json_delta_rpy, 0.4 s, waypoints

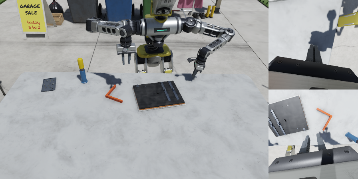R 378 -290 263, 0 -1 -100, 6 -100 1, 24. L 298 229 43, -5 -17 -98, -96 29 0, 2. Base. Camera 1444 -389 978, -74 11 -66, 14 99 0

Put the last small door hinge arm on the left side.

{"right": {"position": {"x": -0.1, "y": 0.0, "z": 0.0}, "rotation": {"roll": -0.2, "pitch": -0.1, "yaw": -0.1}}, "left": {"position": {"x": -0.1, "y": 0.0, "z": 26.4}, "rotation": {"roll": 0.0, "pitch": 0.1, "yaw": -0.1}, "grip": 0.00}, "base": {"forward": -0.2, "left": 0.0, "turn_left": 0.0}}
